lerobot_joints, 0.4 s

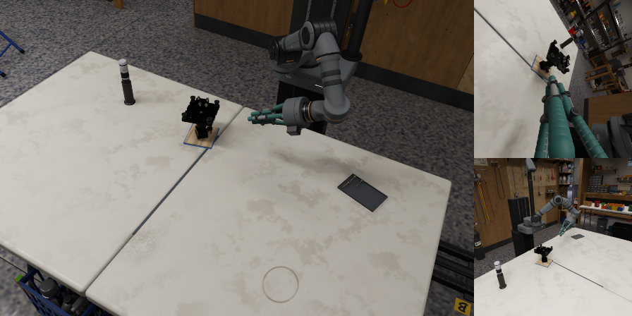R joints 13 -56 44 93 -78 114 19, 513 -17 195, 1 -88 -48, 6 -47 88, 14. Torso joints 682. Base. Camera 1534 391 1098, -64 -29 -71, -45 89 4
{"j1.pos": 13.0, "j2.pos": -56.0, "j3.pos": 43.8, "j4.pos": 93.5, "j5.pos": -78.0, "j6.pos": 114.3, "j7.pos": 19.1, "grip.pos": 11, "t1.pos": 682.1, "forward.pos": 0.0, "left.pos": 0.0, "turn_left.pos": 0.0}

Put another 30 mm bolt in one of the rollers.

{"j1.pos": 22.7, "j2.pos": -60.3, "j3.pos": 49.1, "j4.pos": 96.6, "j5.pos": -89.0, "j6.pos": 116.6, "j7.pos": 54.9, "grip.pos": 0, "t1.pos": 681.8, "forward.pos": 0.0, "left.pos": 0.0, "turn_left.pos": 0.0}
